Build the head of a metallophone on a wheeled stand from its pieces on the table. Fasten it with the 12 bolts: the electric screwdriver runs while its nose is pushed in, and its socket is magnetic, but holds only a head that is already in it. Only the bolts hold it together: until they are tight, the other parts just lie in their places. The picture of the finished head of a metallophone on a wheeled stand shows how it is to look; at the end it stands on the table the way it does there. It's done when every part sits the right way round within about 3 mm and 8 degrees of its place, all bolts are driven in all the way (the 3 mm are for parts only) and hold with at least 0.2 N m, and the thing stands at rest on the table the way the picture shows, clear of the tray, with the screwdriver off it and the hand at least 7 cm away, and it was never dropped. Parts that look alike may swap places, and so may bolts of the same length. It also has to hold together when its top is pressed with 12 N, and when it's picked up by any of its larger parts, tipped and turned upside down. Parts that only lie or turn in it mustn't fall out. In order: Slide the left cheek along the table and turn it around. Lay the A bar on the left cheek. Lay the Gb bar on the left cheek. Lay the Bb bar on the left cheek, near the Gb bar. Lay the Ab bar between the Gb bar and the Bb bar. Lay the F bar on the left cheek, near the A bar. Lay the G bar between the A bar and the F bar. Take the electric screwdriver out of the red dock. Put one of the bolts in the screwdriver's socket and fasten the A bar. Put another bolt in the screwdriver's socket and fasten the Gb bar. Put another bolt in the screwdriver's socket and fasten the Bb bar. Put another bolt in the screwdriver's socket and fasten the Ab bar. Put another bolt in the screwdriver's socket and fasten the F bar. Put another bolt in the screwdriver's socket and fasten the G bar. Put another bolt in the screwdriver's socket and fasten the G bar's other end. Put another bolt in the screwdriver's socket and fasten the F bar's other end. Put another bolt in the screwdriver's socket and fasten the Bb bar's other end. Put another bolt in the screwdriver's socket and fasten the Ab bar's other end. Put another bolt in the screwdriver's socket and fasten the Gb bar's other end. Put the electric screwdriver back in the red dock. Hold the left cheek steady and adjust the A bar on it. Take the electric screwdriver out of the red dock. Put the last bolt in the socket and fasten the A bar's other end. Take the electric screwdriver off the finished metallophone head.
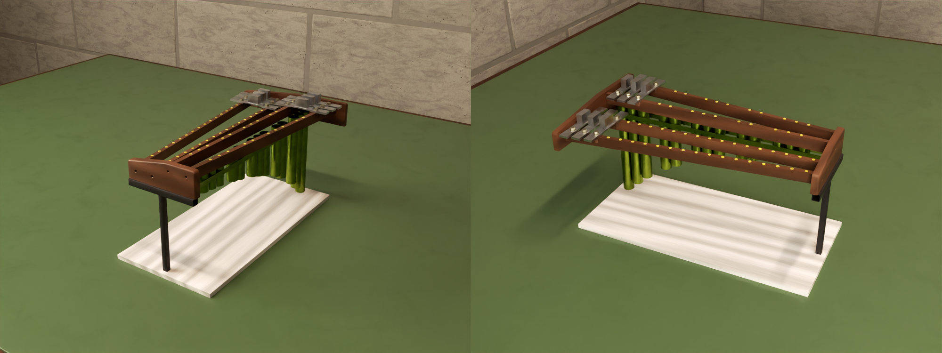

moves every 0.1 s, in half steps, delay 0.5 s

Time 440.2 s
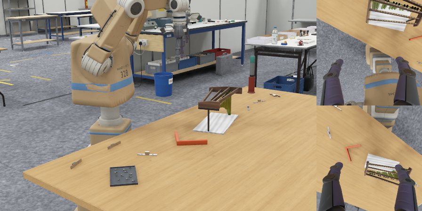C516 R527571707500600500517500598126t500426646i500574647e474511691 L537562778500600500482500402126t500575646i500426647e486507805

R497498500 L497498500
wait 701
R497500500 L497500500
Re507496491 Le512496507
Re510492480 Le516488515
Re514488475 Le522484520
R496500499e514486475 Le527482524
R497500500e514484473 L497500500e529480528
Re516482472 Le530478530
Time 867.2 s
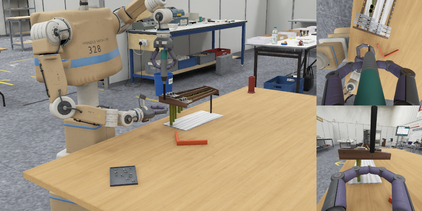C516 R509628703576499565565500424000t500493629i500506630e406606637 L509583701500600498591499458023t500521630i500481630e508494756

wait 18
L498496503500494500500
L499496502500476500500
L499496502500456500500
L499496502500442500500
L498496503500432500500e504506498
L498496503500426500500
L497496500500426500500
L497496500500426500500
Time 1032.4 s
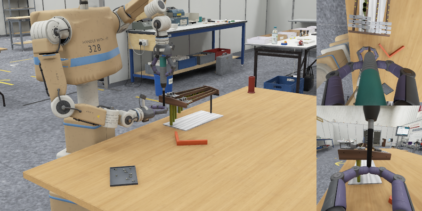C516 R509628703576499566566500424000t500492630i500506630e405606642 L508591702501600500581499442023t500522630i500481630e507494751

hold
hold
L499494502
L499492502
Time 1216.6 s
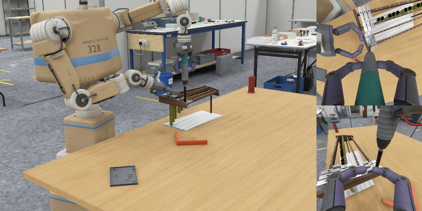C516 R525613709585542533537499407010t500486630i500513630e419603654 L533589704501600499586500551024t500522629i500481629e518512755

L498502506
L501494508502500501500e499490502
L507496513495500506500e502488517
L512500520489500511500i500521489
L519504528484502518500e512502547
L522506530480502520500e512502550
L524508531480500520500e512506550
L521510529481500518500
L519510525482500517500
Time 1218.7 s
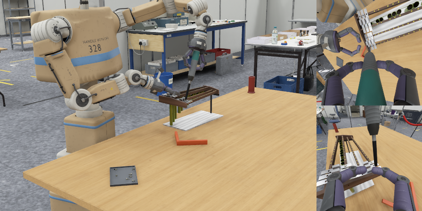C516 R525613709585542533537499407010t500486630i500513630e419603654 L543585716475594475582534546024t500522630i500481630e520510773

hold
hold
hold
hold
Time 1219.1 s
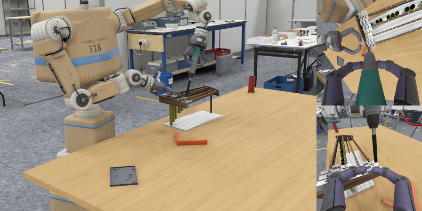C516 R525613709585542533537499407010t500486630i500513630e419603654 L543584716475594475582534546024t500522630i500481630e520509773

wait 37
R491494483488492496500 L485486506506496495500
R480488457473478489500 L468472518515490487500
R470488434458466483500e496494401 L451460528524484478500e479448524
R464492416447458477500 L440450532530482475500e464426510
R461496404444456477500 L441452530530484478500e459428494
R460498398443454479500 L452460526525486481500e461440485
R462500399443452482500 L471474518517490488500
R463500398442450480500 L486486512
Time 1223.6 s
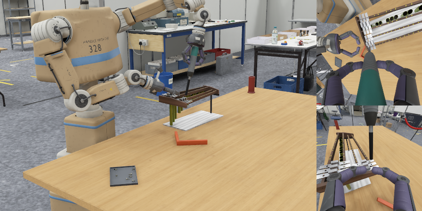C516 R522612703583542536545485412010t500486630i500513630e418603642 L540580719483597481582525552024t500522630i500481630e518503777

R463496401445452483500 L495494504t500487493
R462494405447454484500
R462494402447454487500e490420419
R462496399449454488500
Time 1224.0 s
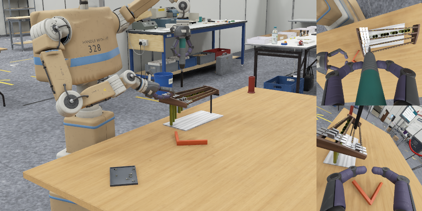C516 R513612681577546545564442449010t500486630i500513630e415595616 L529572725501600500577500564024t500522630i500481630e510491777

R461496397449454491500
R460496401451454492500
R459494403451454495500
R459492405454456497500
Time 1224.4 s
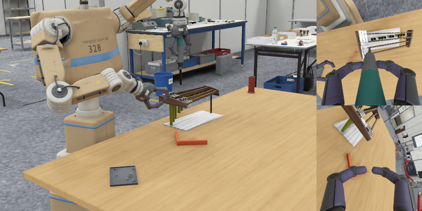C516 R507612663569553548564424492010t500486630i500513630e412581597 L529572726500600501576499565024t500522630i500481630e510490777

R462494405456458499500
R463496403457458500500
R462496405459460504500
R463494408461462505500
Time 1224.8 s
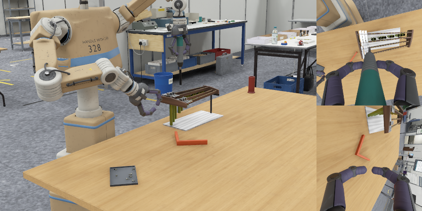C516 R499612641558566547553425540010t500486630i500513630e408567586 L529572725500600501576499564024t500522630i500481630e510490776

R461494407462462506500e511444486
R459496405464462510500e513434487
R461494404466466511500e515434491
R459494405467468513500e516440495
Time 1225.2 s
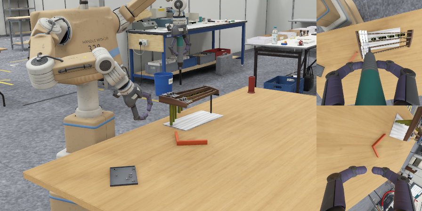C516 R491612621546579540534442574010t500486630i500513630e406556581 L529572725500600501576499564024t500522630i500481630e510490776

R461506407469470514500e523448500
R467522411472472516500e532460504
R480548434475472516500e547478511 Le496498495
R491578463477474517500
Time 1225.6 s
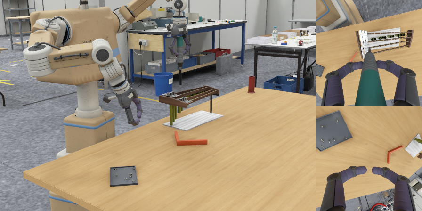C516 R483612600532590529513465593010t500486630i500513630e407544578 L529571725500600501576499564024t500522630i500481630e510490777

R501590488479478517500
R502602501481480518500
R501600506484482518500
R499596504488486516500
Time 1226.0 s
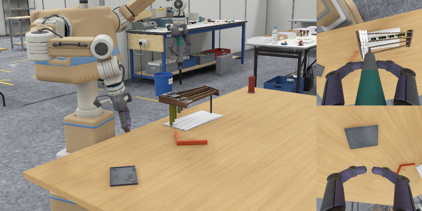C516 R475616580519597516495485599010t500486630i500513630e412536579 L529572725500600501576499564024t500522630i500481630e510491776

R499586504490490513500
R498568506494492508500
R498542506495496504500
R498518506
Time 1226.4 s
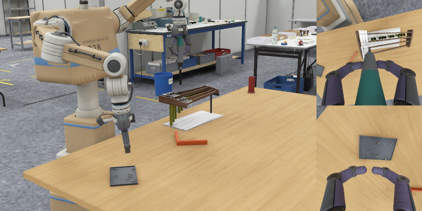C516 R475635577504600505479496598010t500486630i500513630e426544584 L529572725500600501576499564024t500522630i500481630e510490776

R496502505
R496498505500500500500
R498496503
hold
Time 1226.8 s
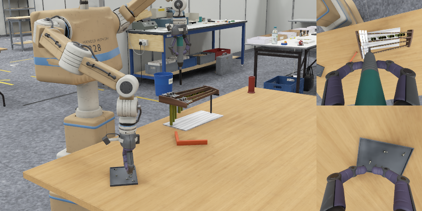C516 R474652577495600500472499596010t500486630i500513630e434553592 L529572725500600501576499564024t500522630i500481630e510490777

hold
hold
hold
hold
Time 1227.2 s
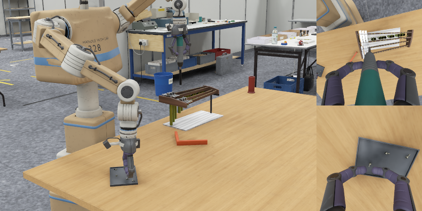C516 R474653577495600499472500596010t500486630i500513630e435553592 L529571725500600501576499564024t500522630i500481630e510490777

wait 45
R498506503499498504500
R498516503497494508500
R499518504497494508500
R499514504
R496508505
R495502504
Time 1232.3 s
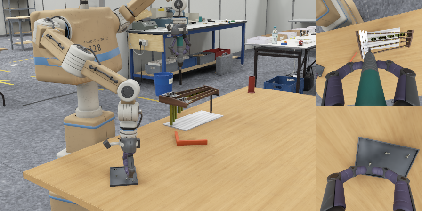C516 R474653577495600499472500596010t500486630i500513630e436554593 L529571725500600501576499564024t500522630i500481630e510490777

hold
Rt500503501i500498501
Rt500505501i500496501
hold
